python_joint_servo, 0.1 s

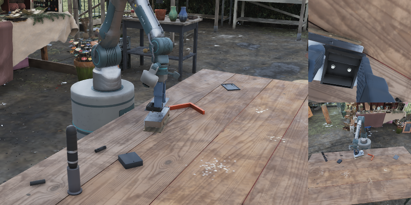R joints 25 20 115 -9 41 147, 467 -229 128, 3 -12 -99, 26 -96 12, 56. Torso joints 77. Base. Camera 1201 -1588 703, -46 82 -34, 87 49 1
arm.servo_j([0.434, 0.351, 2.002, -0.152, 0.714, 2.558])
arm.gripper.move(0.056)
torso.move(0.077)
base.move(0.000, 0.000, 0.000)

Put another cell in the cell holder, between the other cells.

arm.servo_j([0.427, 0.341, 1.975, -0.145, 0.752, 2.556])
arm.gripper.move(0.062)
